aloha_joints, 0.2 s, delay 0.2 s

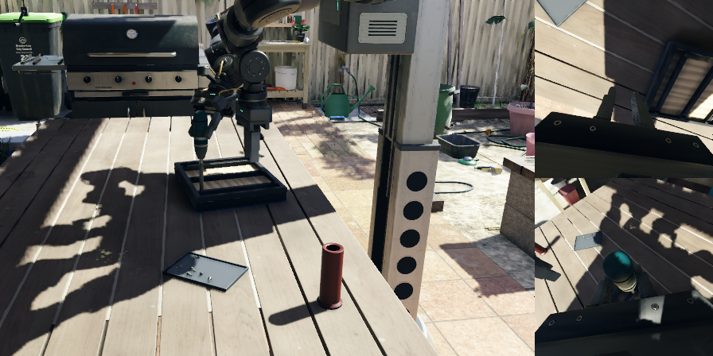R joints 66 8 -101 97 -20 -37 -95, 490 154 202, 38 68 -63, 88 -48 1, 36. L joints 85 44 -113 129 -71 -19 7, 369 281 180, -1 0 -100, 25 -97 0, 28. Torso joints 858. Base. Camera 453 1439 543, -10 -93 -34, -99 10 2
[1.482, 0.761, -1.978, 2.245, -1.233, -0.334, 0.121, 0.26, 1.151, 0.136, -1.760, 1.695, -0.347, -0.650, -1.663, 0.33, 0.858, 0.000, 0.000, 0.000]

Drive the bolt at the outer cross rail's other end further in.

[1.481, 0.761, -1.977, 2.244, -1.232, -0.334, 0.119, 0.26, 1.152, 0.136, -1.759, 1.701, -0.344, -0.660, -1.663, 0.00, 0.859, 0.000, 0.000, 0.000]
